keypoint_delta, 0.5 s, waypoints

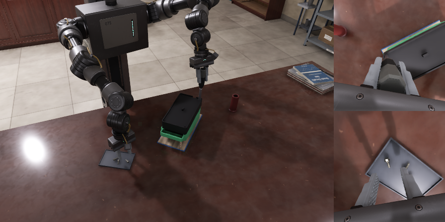R -194 879 748, 1 100 1, -77 1 -64, 42. L 177 679 1059, 11 97 -21, -89 0 -45, 29. Base. Camera 922, 0 64 77, 100 0 0

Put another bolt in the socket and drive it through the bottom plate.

R501501499500500501500500501 L502504499524501515473501488 B500500500
